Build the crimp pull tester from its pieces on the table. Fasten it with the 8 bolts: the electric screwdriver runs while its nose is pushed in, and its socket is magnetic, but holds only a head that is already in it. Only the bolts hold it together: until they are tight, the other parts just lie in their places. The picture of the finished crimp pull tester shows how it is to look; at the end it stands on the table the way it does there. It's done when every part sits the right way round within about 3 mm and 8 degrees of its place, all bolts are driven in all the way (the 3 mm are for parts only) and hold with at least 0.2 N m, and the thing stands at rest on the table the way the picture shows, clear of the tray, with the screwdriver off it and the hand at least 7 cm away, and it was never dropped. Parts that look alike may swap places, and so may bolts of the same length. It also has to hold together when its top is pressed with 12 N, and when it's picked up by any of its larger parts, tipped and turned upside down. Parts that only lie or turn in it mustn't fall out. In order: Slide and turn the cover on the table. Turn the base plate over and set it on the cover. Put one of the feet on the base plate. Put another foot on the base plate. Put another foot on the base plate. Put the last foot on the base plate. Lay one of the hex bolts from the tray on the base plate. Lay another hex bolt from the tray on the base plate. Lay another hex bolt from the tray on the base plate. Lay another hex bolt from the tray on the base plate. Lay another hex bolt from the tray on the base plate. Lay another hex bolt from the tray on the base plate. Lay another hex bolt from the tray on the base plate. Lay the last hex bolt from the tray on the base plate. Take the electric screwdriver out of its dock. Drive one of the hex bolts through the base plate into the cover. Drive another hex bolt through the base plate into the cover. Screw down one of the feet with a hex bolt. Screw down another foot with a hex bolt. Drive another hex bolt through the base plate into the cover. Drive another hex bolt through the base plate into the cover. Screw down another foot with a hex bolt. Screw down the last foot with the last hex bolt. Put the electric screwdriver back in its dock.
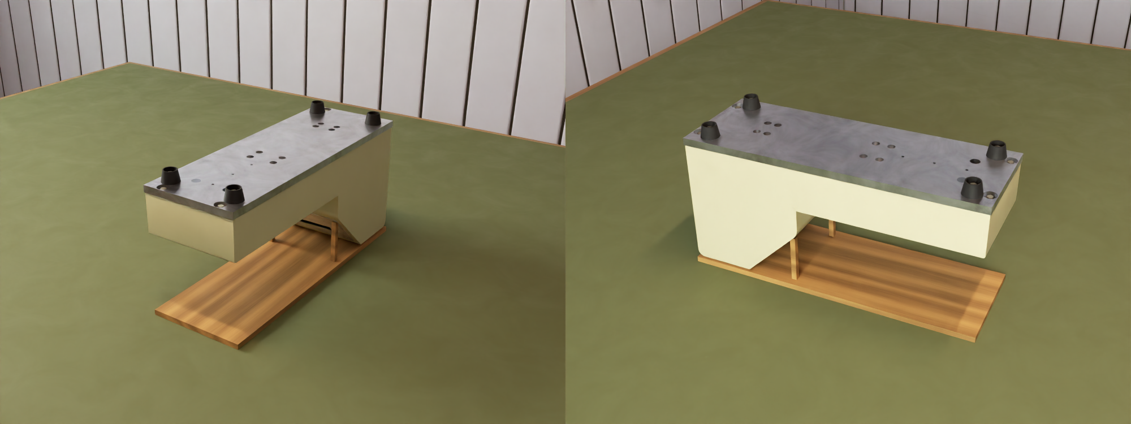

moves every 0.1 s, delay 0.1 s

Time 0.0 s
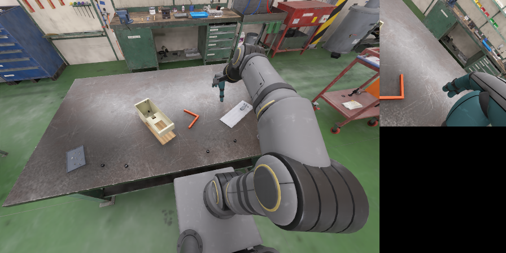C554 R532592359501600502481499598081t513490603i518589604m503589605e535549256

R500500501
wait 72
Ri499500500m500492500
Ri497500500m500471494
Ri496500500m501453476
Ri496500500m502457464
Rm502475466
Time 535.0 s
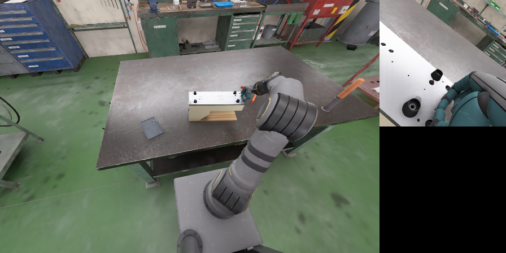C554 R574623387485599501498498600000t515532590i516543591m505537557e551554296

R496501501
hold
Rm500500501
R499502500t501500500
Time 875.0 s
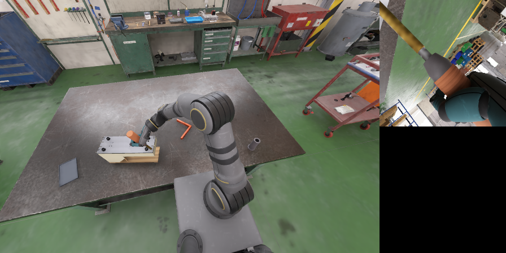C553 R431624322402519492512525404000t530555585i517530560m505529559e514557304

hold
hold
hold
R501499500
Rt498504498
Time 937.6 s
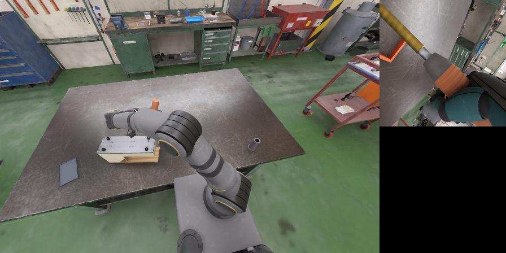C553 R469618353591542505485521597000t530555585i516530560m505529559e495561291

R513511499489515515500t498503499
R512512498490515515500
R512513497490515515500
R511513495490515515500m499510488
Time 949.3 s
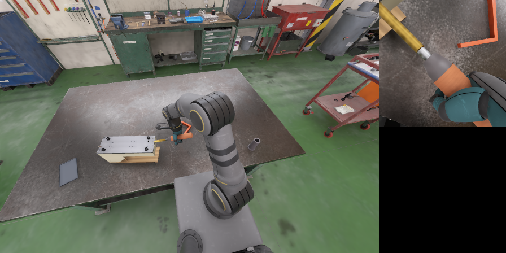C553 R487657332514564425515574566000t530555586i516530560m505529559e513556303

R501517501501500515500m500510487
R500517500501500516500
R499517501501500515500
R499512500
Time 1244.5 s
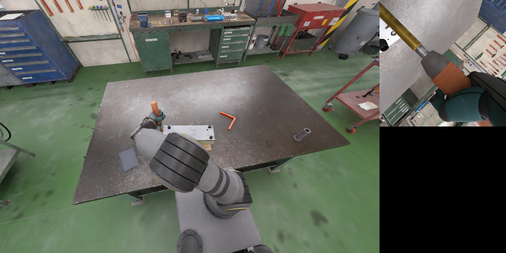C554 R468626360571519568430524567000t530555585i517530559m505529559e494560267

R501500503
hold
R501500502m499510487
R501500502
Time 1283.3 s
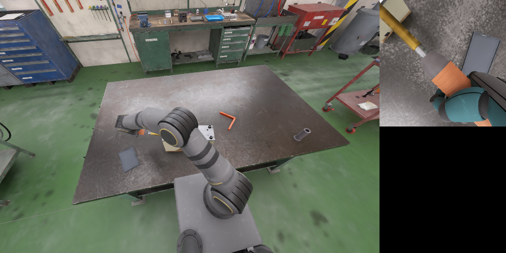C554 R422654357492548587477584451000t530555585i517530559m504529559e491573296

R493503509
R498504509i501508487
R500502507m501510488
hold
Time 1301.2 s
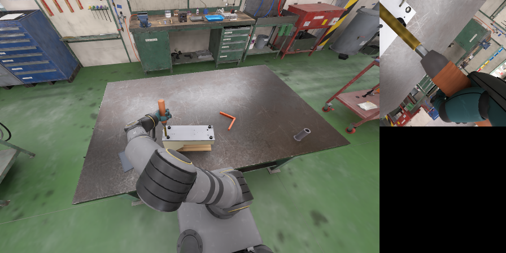C554 R479621355590518539458523587000t529555585i517530559m504529558e488564261

Rt500501500
hold
Rt499501500
hold
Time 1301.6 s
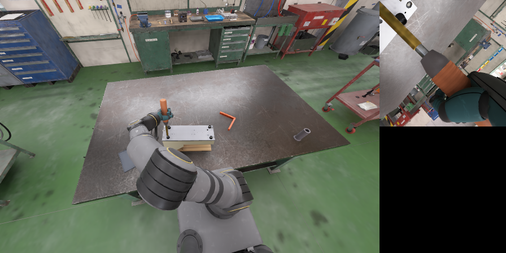C554 R480622356590519539457523587000t530553586i517530559m505529558e488564262

hold
Rt498502499
Rm500510489
Rt499502499
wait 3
Rm499510488
hold
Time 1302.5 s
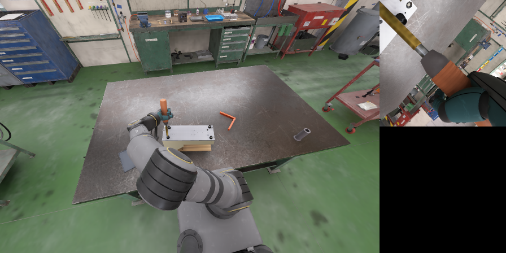C554 R480622356590519539457523587000t530553586i517530559m505529559e488564262

hold
Rt498502499
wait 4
Ri501509487m501510488
hold
Rt499502499
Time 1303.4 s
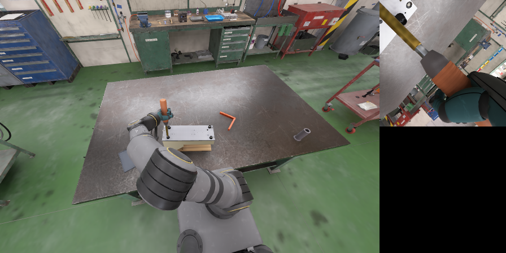C554 R480622356590519539457523587000t530553586i516530559m505529559e488564262

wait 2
R501500501
R502500502t498503498
R502501502
hold
R502502501t498503498
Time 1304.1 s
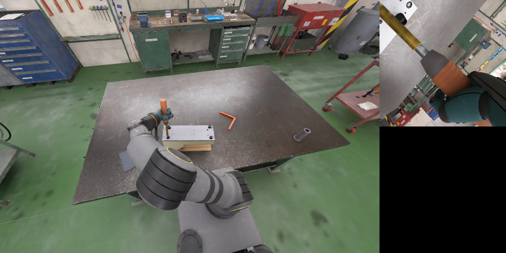C554 R480622356590519539457523587000t529554586i516530559m505529559e488564262

hold
R502502500t498504498
R501502500
R501502500m500510488
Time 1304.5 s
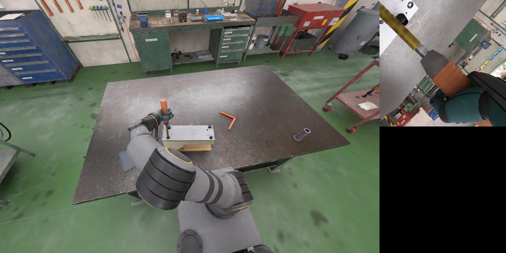C554 R480623356590519539457523587000t529554586i516530559m505529559e488564262

R501502500
R501502500
R501499501
R501499500
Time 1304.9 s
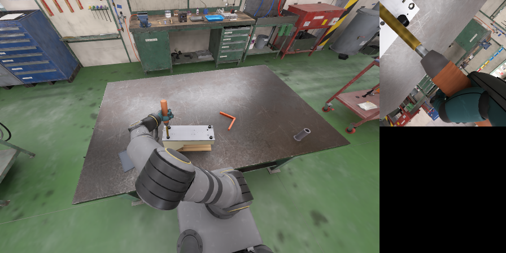C554 R480623356590519539457523587000t529554586i516530559m505529559e488565262

hold
Rt498504497
hold
R501499501
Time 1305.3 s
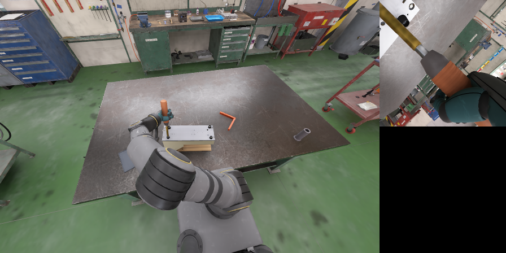C554 R480623356590519539457523587000t529554586i516530559m505529559e488564262

hold
R501499501500500500500t498504498
R502499501i502508487
R502500502
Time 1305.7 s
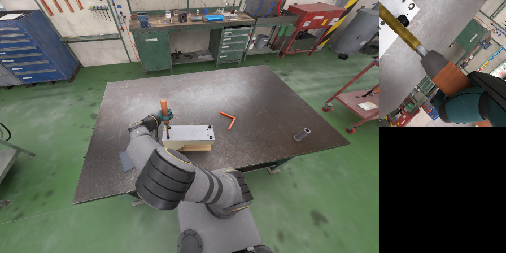C554 R480623356590518539457523587000t529555585i516530559m505529559e488565262

hold
R501500503
hold
R501500503
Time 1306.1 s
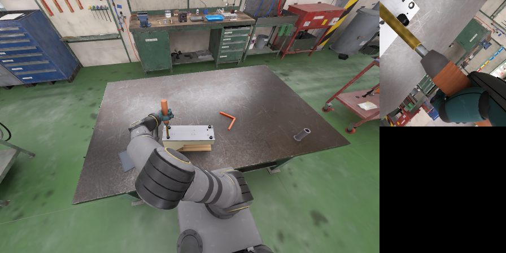C554 R480623356590519539457523587000t529555586i517530559m505529559e487565262

Rt499505498
R502499503
hold
R502500503t498505497
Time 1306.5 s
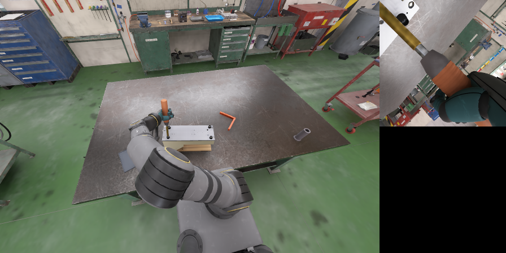C554 R481623357590519539457524587000t530554586i517530559m505529559e487565263

Rt498505496
R501500502
R501500502
hold
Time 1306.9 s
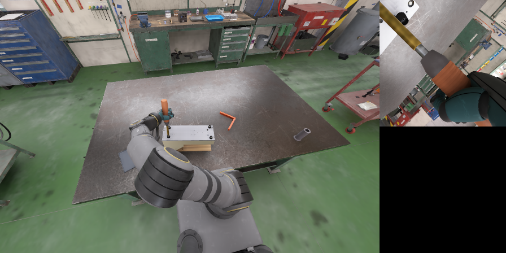C554 R481624357590518539457523587000t529555585i517530559m505529559e487565263

R501500503
hold
R502500503
Rt497505497
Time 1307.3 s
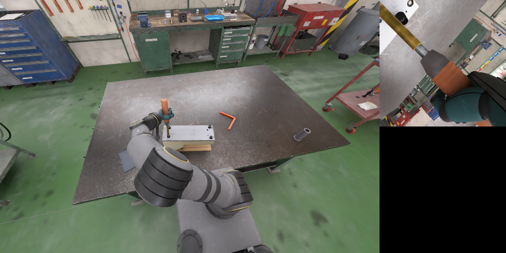C554 R481624358590518539457523587000t529555585i517530559m505529559e486566263

R502500502
R501499499502500500500
R500498494505500500500
R499496488508500499500
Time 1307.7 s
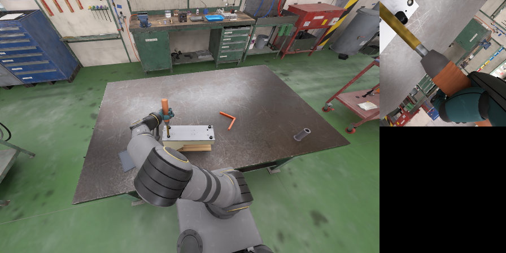C554 R481624358590518539457522588000t529555585i517530559m505529559e486566263

R499496485510500499500t498504497
R498497484510500499500
R499497484510500499500
R499497483510501499500
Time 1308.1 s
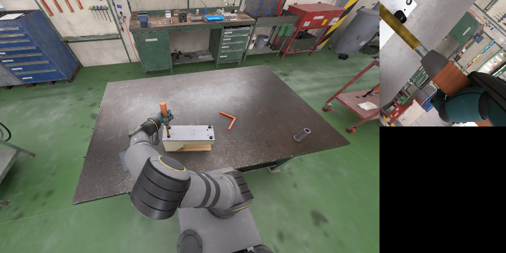C554 R480623353590512541457514589000t529555585i517530559m505529559e485567259

R499497483510501499500
R498498487508500499500
R499500492t498504498
hold
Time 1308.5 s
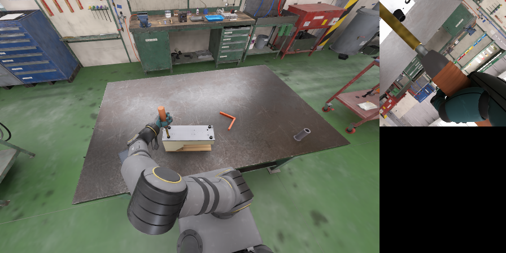C554 R479622348591506542458505590000t529555585i517530559m505529559e484569254

hold
R501500501
hold
hold
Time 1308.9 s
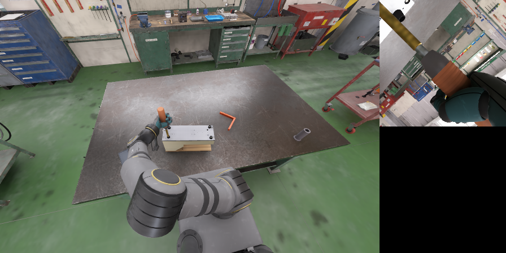C554 R479622348591506542458504591000t529555585i517530559m505529559e484569254

hold
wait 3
Rt499504498
Rm499510488
hold
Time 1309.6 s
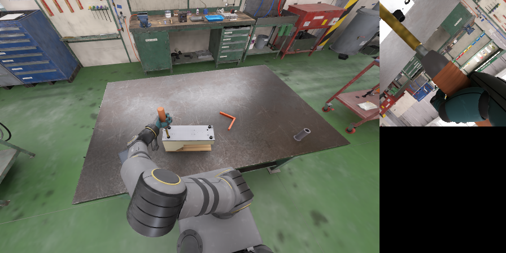C554 R479622348591506542458504591000t529555586i517530559m504529559e484569254

hold
Rm500510488
Rt499505497
hold
hold
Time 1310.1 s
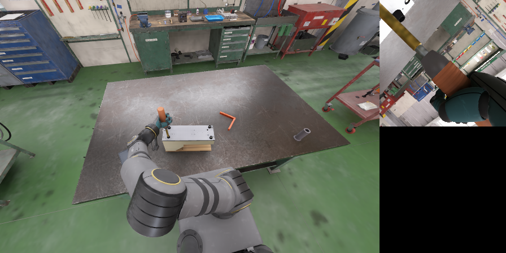C554 R479622348591506542458504591000t529555586i517530559m504529559e484569254

Rm501510488
hold
R501499500e502496505
R499498500t498505496
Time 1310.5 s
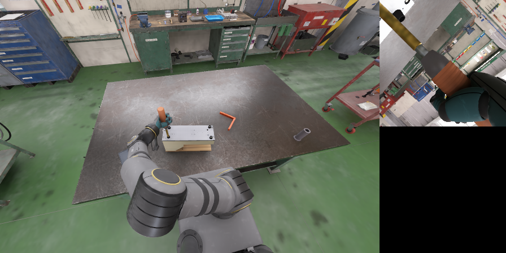C554 R479622348591506542458504590000t530555586i517530559m505529559e484569254

R498497499
R495497499
R493498498
R492499498
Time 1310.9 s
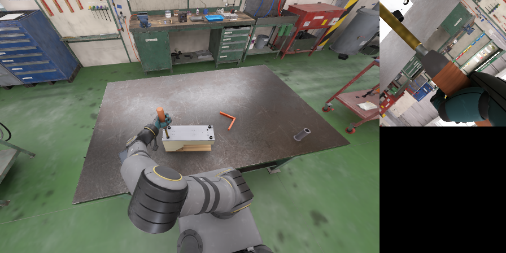C554 R478622347591506542458504590000t530555585i517530559m505529559e484569255

R493499498t498504498
hold
hold
hold
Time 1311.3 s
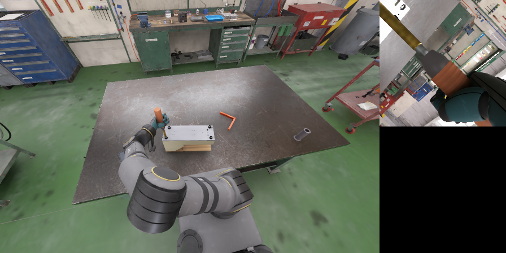C554 R476622346591506542458505590000t530555585i517530559m505529559e484569255

Rt499504498
hold
hold
hold
Rt498504497
hold
Rm499510488
hold
hold
hold
hold
Rt499503498
hold
Rm501510489
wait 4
Rt498503499
hold
Rm500510488
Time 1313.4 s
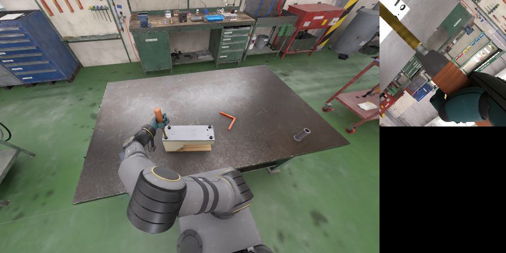C554 R476622346591506542458504590000t530555585i517530559m505529559e484569255

hold
hold
hold
Rt499504498
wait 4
Rt498504497
hold
hold
hold
Rm499510488
Ri501508487
hold
R501500500
R501501500
R501502500
R501502500m501510488
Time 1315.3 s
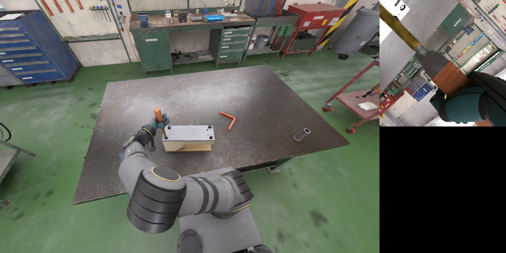C554 R476622346591506542458504591000t530555585i516530559m504529559e484569254

R501503500
hold
R501503500
hold
